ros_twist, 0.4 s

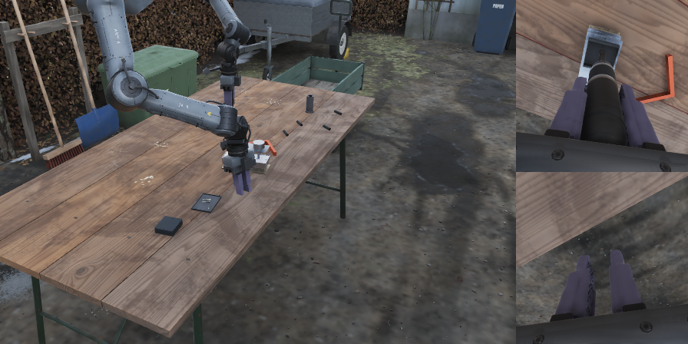R 413 -293 181, 13 -12 -98, 71 71 0, 20. L 335 206 285, 0 0 -100, 17 99 0, 33. Base. Camera 484 -1617 975, -2 88 -48, 100 2 0

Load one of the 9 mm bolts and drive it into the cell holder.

right_twist: {linear: {x: 0.000, y: 0.000, z: 0.000}, angular: {x: 0.00, y: 0.00, z: 0.00}}
right_gripper: {position: 0.020}
left_twist: {linear: {x: -0.005, y: 0.004, z: -0.028}, angular: {x: 0.00, y: 0.00, z: 0.00}}
left_gripper: {position: 0.000}
cmd_vel: {linear: {x: 0.000, y: 0.000}, angular: {z: 0.000}}
